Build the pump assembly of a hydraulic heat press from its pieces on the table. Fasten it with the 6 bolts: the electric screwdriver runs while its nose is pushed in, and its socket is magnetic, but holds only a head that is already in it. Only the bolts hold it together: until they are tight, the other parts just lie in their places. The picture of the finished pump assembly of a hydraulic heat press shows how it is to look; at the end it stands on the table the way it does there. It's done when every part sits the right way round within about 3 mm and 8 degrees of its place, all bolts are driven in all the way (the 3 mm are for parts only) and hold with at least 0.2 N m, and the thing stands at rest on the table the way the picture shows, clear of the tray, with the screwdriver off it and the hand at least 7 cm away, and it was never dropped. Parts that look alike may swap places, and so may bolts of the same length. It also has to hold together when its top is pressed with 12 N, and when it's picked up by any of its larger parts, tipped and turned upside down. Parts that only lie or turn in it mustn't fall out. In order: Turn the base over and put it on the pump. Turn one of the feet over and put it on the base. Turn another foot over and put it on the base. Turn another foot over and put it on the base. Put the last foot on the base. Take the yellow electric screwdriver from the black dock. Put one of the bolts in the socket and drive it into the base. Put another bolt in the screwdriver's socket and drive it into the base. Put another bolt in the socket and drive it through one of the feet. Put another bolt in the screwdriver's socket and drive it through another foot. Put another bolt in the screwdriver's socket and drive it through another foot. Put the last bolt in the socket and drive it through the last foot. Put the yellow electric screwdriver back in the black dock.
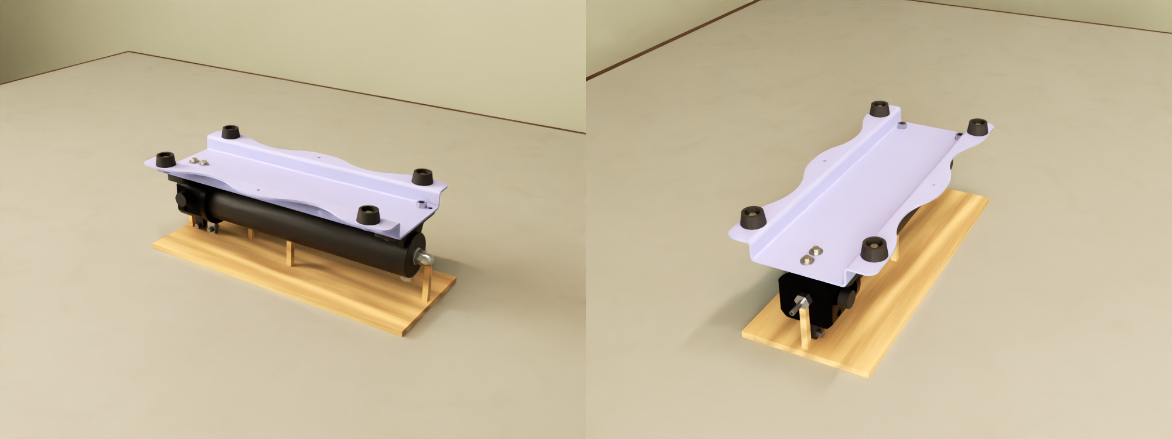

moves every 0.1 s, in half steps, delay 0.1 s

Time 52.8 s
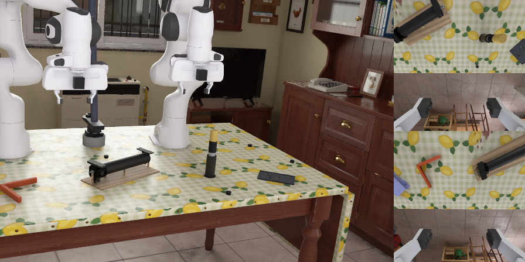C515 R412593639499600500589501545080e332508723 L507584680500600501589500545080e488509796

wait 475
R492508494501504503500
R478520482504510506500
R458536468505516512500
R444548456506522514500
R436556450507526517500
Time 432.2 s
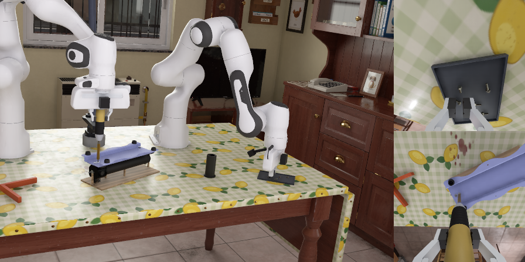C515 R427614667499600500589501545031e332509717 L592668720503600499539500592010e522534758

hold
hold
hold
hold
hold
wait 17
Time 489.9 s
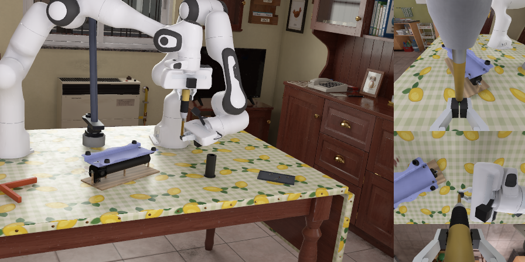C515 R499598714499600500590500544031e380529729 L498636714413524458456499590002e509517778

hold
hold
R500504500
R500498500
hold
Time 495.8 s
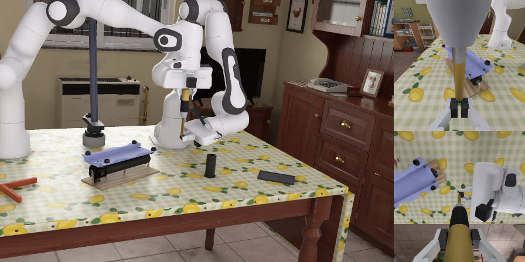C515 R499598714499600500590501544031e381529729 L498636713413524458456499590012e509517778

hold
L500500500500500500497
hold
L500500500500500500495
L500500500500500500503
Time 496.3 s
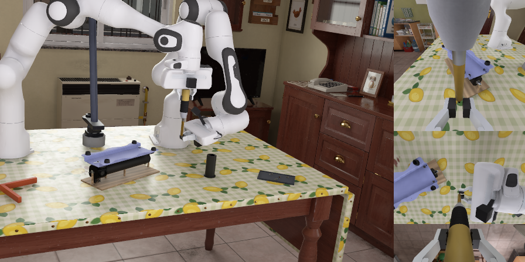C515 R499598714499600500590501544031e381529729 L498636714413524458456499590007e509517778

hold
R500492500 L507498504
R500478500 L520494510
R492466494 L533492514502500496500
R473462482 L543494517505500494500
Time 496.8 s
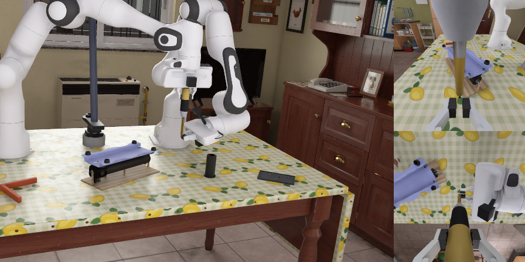C515 R499596714499600500590501544031e380528729 L500636715413524458456499590009e509516779

R450466466 L561498517513498487500
R430472452 L582502514522496478500
R417482443 L598506513527496473500
R413492441 L606514515530494470500
R411500445 L609520514529494468500
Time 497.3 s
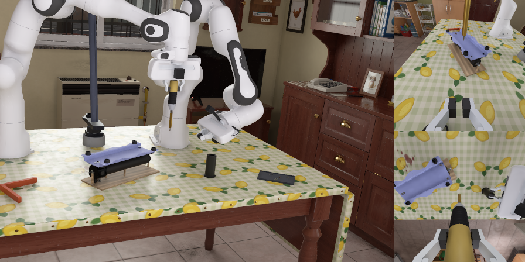C515 R485589704500600500590500544031e367519726 L518636719419543461454493588009e509514784

R411504445 L607522513529494468500
R412504443 L606524511528492467500
R413508441 L606524508528490467500
R415512442 L606524506528490467500
R412516443 L606528508526490466500
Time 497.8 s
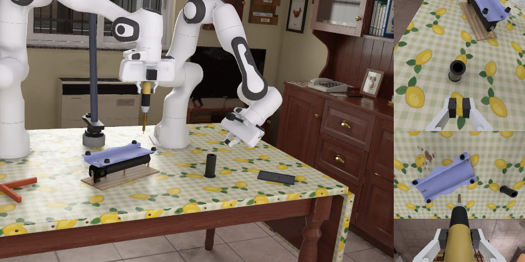C515 R461590689500600500590500545031e348511722 L547641722437572471444485582009e512516783

R411520446 L606530508524488465500
R413522445 L606530508524488465500
R415530446 L606530504524488465500
R416536445e451498487 L606536504522488464500
R423542448 L602542502522488464500
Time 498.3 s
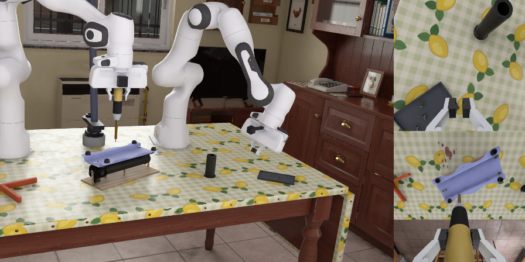C515 R438597674500600500590500545031e333508719 L575649724464592485432485572009e517521776

R438546458 L600548505521486462500e517544439
R460546473 L591552505519486462500
R481540488 L576558504517488466500
R495526497 L553556502513492473500
R500510500 L526550502508496484500
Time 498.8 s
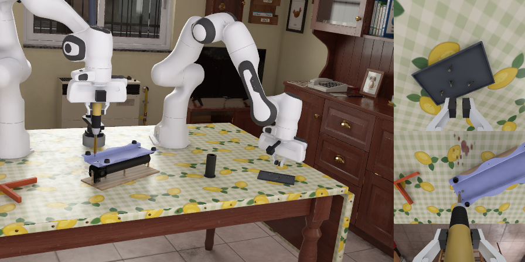C515 R424609665499600500590500544031e328508717 L600661726495600500420496561009e523532761

L509534500
R500498500500498500500 L500518500
R500498500
hold
hold
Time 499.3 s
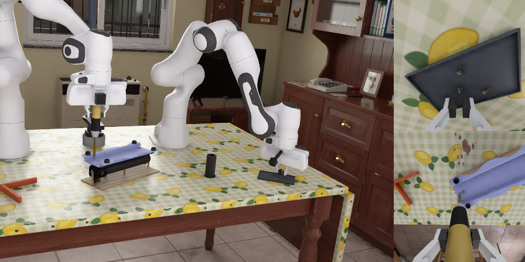C515 R424610665499600500589501545031e329508717 L604668726502600504419499559009e525538756

hold
hold
hold
hold
hold
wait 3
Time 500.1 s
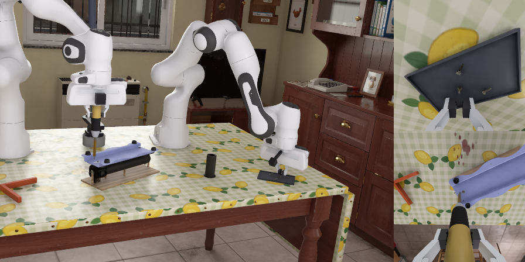C515 R424610665499600500589501545031e329508717 L604668726502600504419499559009e525538756

hold
hold
hold
hold
hold
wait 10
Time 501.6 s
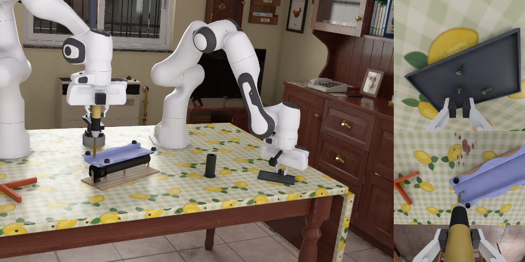C515 R424610665499600500589501545031e329508717 L604668726502600504419499559009e525538756

hold
hold
hold
hold
hold
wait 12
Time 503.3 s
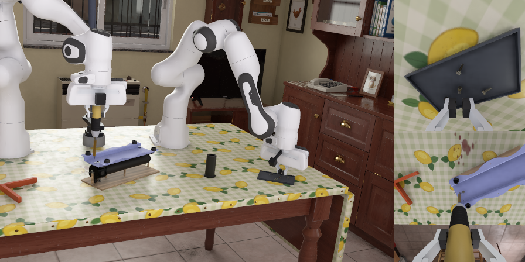C515 R424610665499600500589501545031e329508717 L604668726502600504419499559009e525538756

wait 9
R503506499
R505514498
R505516498
R505512498
R505506498
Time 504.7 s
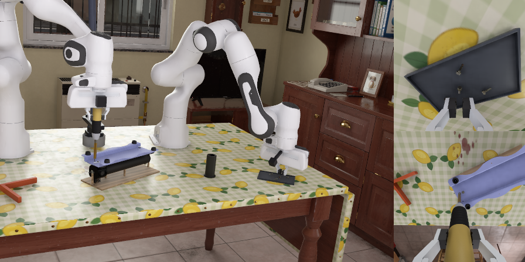C515 R425613665499600500589501545031e331509717 L604668726502600504419499559009e525538756

R504504497
R502500501
R500500504
R498498504
R497500501
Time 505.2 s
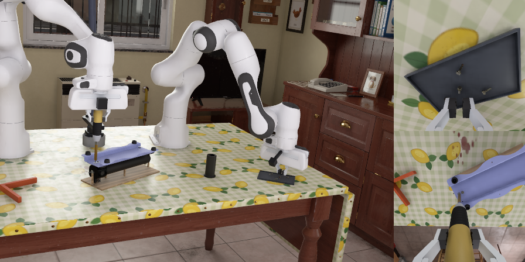C515 R426614665498600500589501545031e333509717 L604668726502600504419499559009e525538756

R497498496
R502498496
hold
R502500501
R501500503
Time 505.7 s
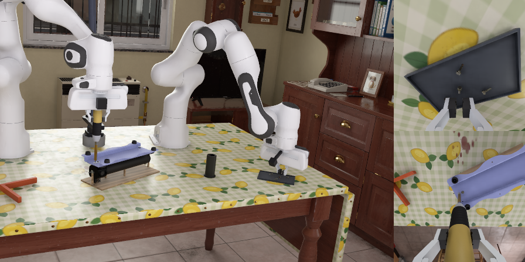C515 R425614664499600500589501545031e333509717 L604668726502600504419499559009e525538756

hold
hold
hold
hold
hold
hold
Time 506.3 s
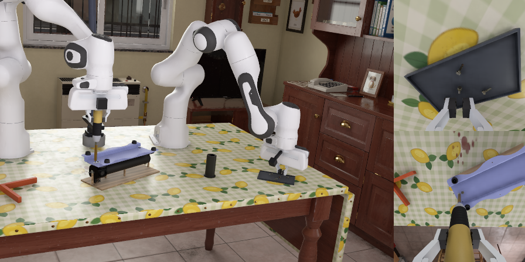C515 R425614665499600500589501545031e333509717 L604668726502600504419499559009e525538756

hold
hold
hold
hold
hold
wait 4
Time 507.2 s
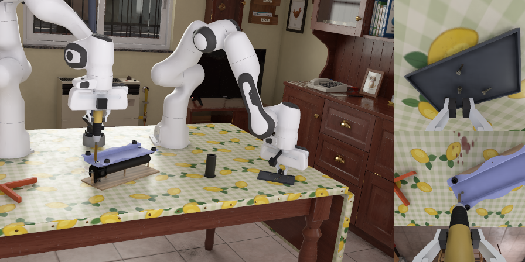C515 R425614665499600500589501545031e333509717 L604668726502600504419499559009e525538756

hold
hold
hold
hold
hold
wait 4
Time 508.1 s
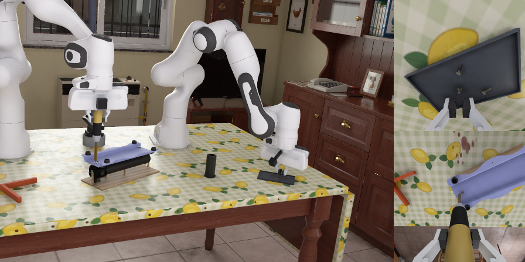C515 R425614665499600500589501545031e333509717 L604668726502600504419499559009e525538756

hold
hold
hold
hold
hold
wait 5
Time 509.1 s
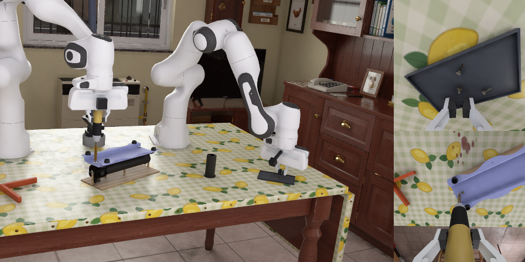C515 R425614665499600500589501545031e333509717 L604668726502600504419499559009e525538756

hold
hold
hold
hold
hold
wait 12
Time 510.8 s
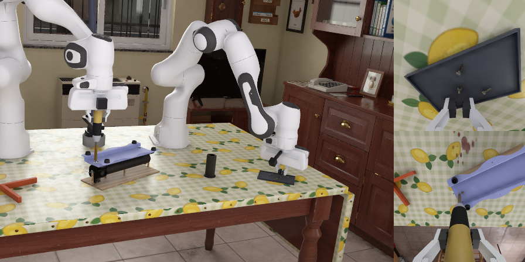C515 R425614665499600500589501545031e333509717 L604668726502600504419499559009e525538756

hold
hold
hold
hold
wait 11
R500502500
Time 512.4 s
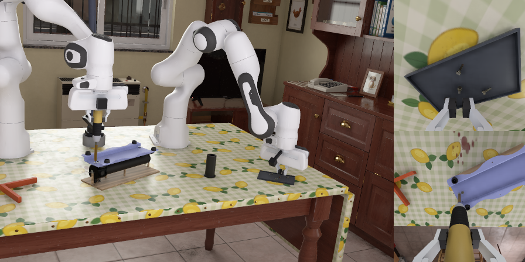C515 R425614665499600500589501545031e333509717 L604668726502600504419499559009e525538756

R500506500
R500510500
R500512500
R500512500
hold
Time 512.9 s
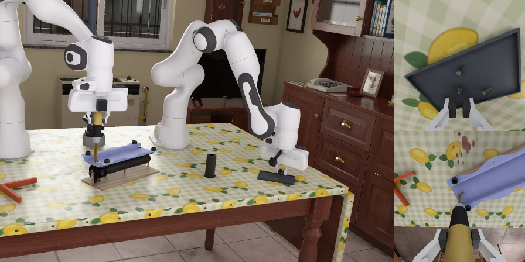C515 R425616665498600500589502545031e334509717 L604668726502600504419499559009e525538756

hold
hold
hold
R502510501499500497500
hold
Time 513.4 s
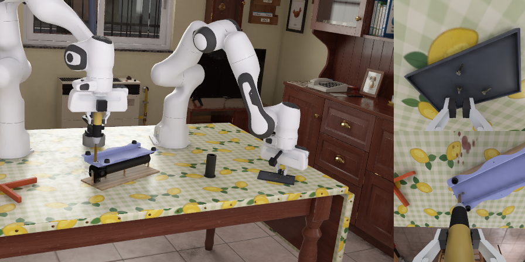C515 R425616664498600500589502545031e334509717 L604668726502600504419499559009e525538756

R500510500
hold
hold
hold
hold
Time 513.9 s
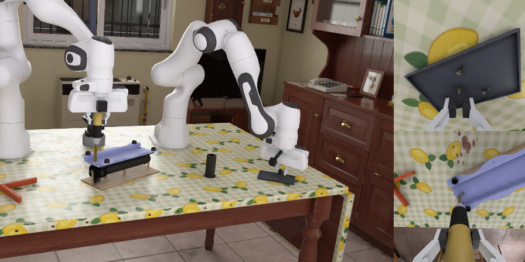C515 R425616664498600500589502545031e335509717 L604668726502600504419499559009e525538756

R502510501 L500504500500502500500
L499510502500506500500
L499514502500506500500
L499510502
R499510502 L500508500
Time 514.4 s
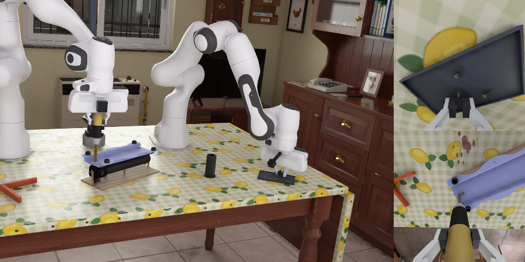C515 R425616665498600500589502545031e335509717 L603671726502600504421499562009e525539756

L500506500
L500506500
L500504500
hold
L500502500
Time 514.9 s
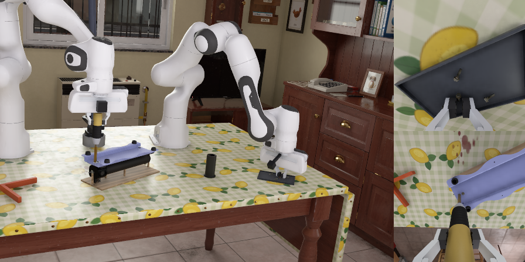C515 R425617665498600500589502545031e335509717 L603672726502600504421499562009e526540755

R500510500 L500502500500500500497
hold
hold
L500500500500500500504
L499500502500500500497
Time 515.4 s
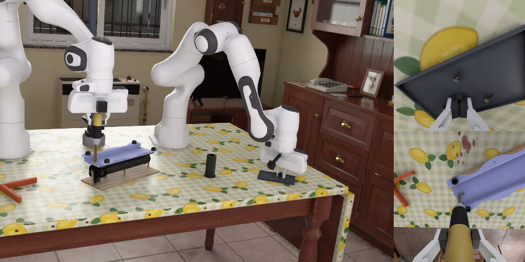C515 R425617665498600500589502545031e335509717 L603672726502600504421500562003e526540755

hold
R500510500 L500500500
L501500498500500500504
L500500500500500500504
L500500500
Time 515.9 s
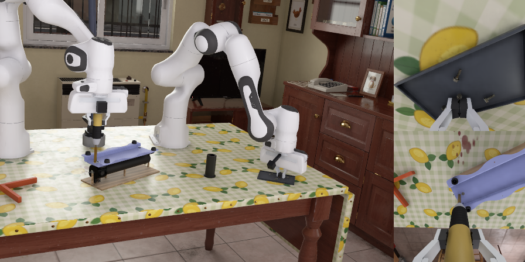C515 R425617665498600500589502545031e335509717 L603672726502600504421500562002e526540756

hold
R502510501
hold
hold
hold
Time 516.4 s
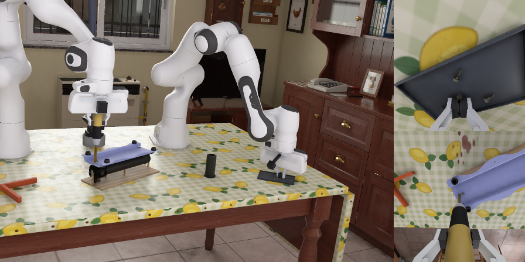C515 R425617665498600500589502545031e335509717 L603672726502600504421500562002e526540756

hold
hold
hold
hold
hold
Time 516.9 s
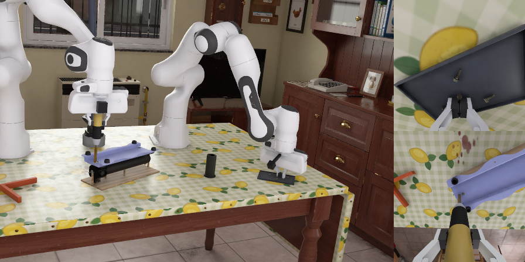C515 R425617665498600500589502545031e335509717 L603672726502600504421500562002e526540756

hold
hold
hold
hold
hold
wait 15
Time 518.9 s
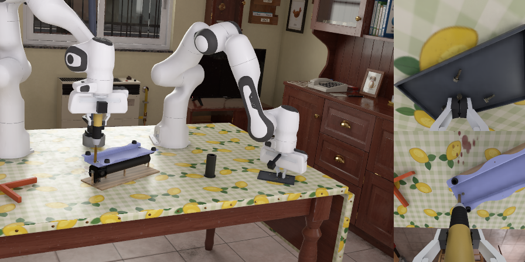C515 R425617665498600500589502545031e335509717 L603672726502600504421500562002e526540756

hold
hold
hold
hold
hold
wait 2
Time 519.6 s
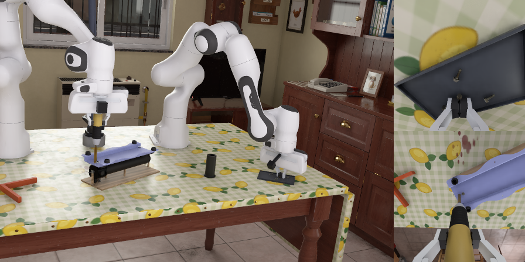C515 R425617665498600500589502545031e335509717 L603672726502600504421500562002e526540756

hold
hold
hold
hold
hold
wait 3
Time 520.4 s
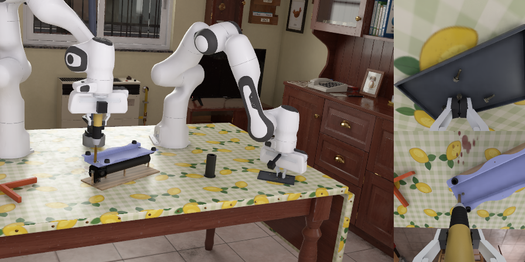C515 R425617665498600500589502545031e335509717 L603672726502600504421500562002e526540756

hold
hold
hold
hold
hold
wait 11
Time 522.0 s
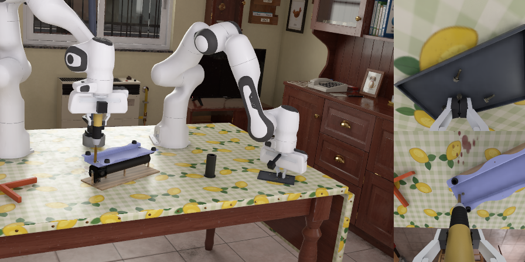C515 R425617665498600500589502545031e335509717 L603672726502600504421500562002e526540756

hold
hold
hold
hold
hold
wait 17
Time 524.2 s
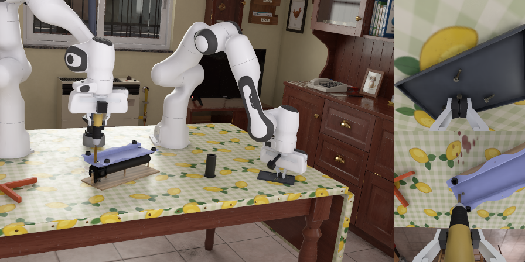C515 R425617665498600500589502545031e335509717 L603672726502600504421500562002e526540756

hold
hold
hold
hold
hold
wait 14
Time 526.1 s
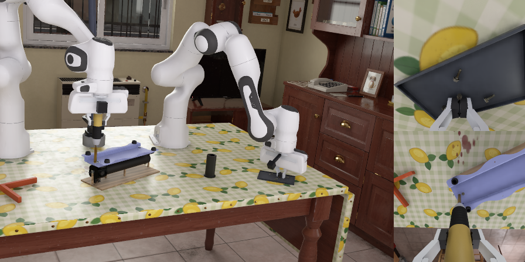C515 R425617665498600500589502545031e335509717 L603672726502600504421500562002e526540756

hold
hold
hold
hold
hold
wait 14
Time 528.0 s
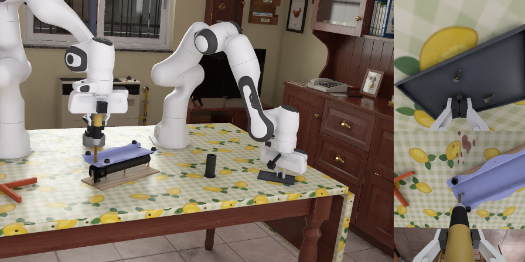C515 R425617665498600500589502545031e335509717 L603672726502600504421500562002e526540756

hold
hold
hold
hold
hold
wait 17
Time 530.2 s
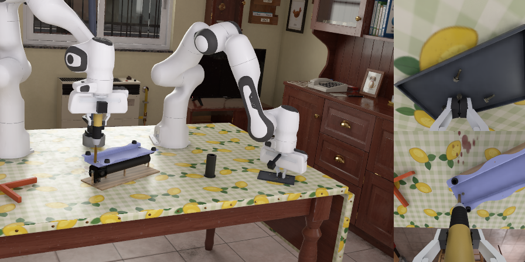C515 R426617665498600500589502545031e335509717 L603672726502600504421500562002e526540756

hold
hold
hold
hold
hold
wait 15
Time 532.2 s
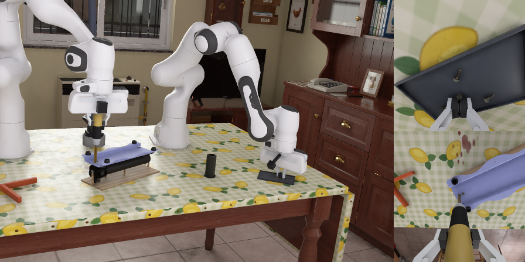C515 R426617665498600500589502545031e335509717 L603672726502600504421500562002e526540756

hold
hold
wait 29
R499506502 L500496500
R499498502 L496482500499500502500
R499488502 L487464500496502507500
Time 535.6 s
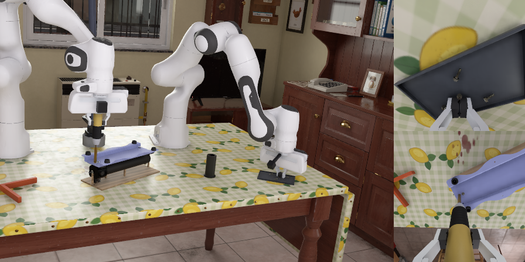C515 R425617665498600500589502545031e335509717 L603671726502600504421499562002e526540756

R497480501 L460450496492506516500
R501472503 L431446495487510527500
R510464507 L410450488481512533500
R525460517 L401458488479512537500
R547448532 L393462487479512538500
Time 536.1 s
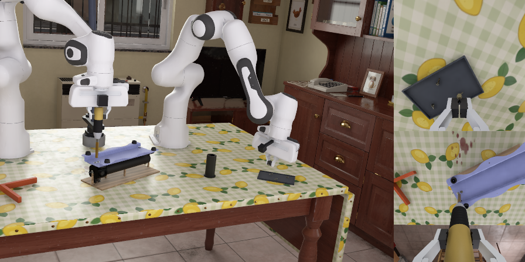C515 R427611666499600500589501545031e331509717 L587659724482598493427492568002e522528766

R564442546 L391464486479512538500
R575444551 L391468486478512536500
R581452552501500498500 L391472486476512535500
R582458555 L391474486475510537500
R582462555 L387474484475510537500
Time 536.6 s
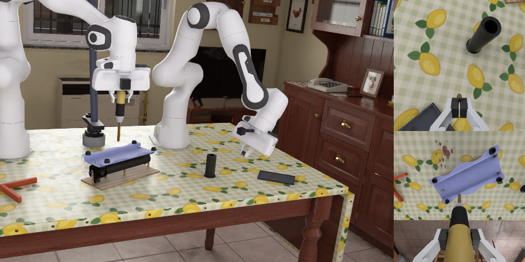C515 R445597678500600500589500545031e337509719 L559650721452585477439486578002e516520776

R583466557 L387476484473510536500
R584470560 L389478485473510536500
R585474558 L388478487473508536500
R585474554 L388476487472508533500
R589478555 L391476486472506533500
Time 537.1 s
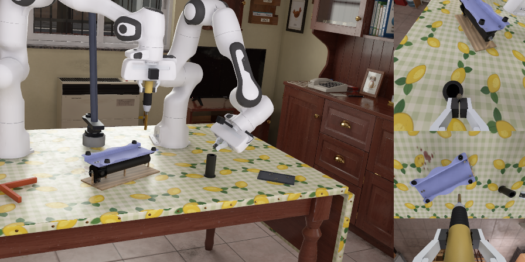C515 R467589693500600500589500545031e351512722 L529644717427559465450489586002e513517780

R590482556 L393476487472506533500
R593488560 L395474486472504533500
R590494561499500497500 L402474487473504531500
R581510556 L424478491479502525500
R564526546 L449484495485502517500
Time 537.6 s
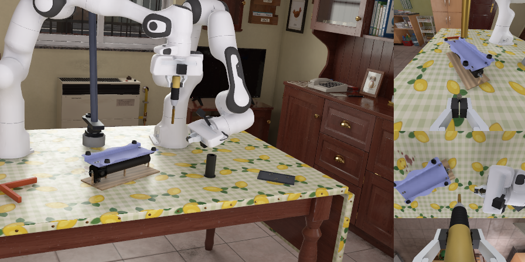C515 R491586709500600500589500545031e370521726 L502637713414527458456498590002e511517779

R538534528 L474492498
R514532512 L491498500498500504500
R503518499
hold
hold
